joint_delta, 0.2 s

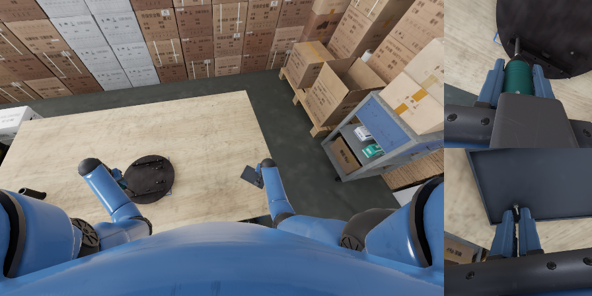R joints 3 4 65 -6 -58 25, 468 -252 23, 19 -9 -98, 43 90 0, 9. L joints 44 7 91 0 -97 -14, 366 496 172, 0 0 -100, 50 -87 0, 36. Torso joints 844. Base. Camera 97 -1 993, 50 -1 -87, -2 -100 0

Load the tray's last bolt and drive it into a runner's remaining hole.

R500503489500507501503 L500500495500506500490 B500500500
